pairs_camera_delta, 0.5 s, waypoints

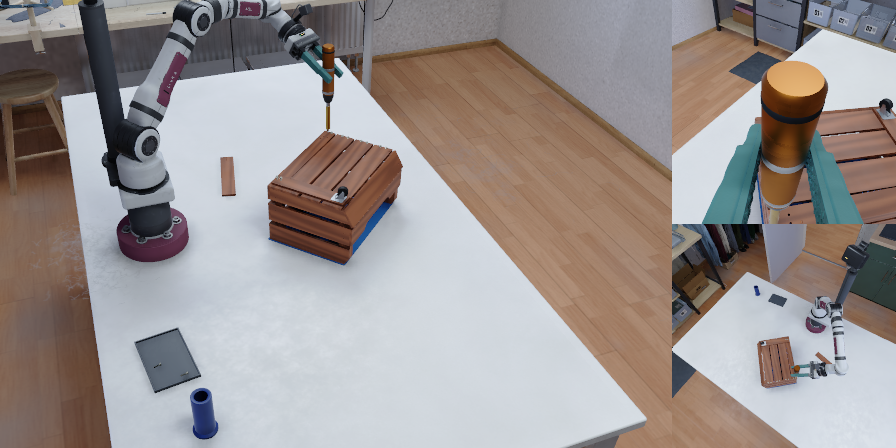R -8 -372 1818, 66 73 -17, -65 45 -61, 31. Camera 1144, 2 -79 -61

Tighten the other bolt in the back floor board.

position x=+0 y=+6 z=+5 grip=-30
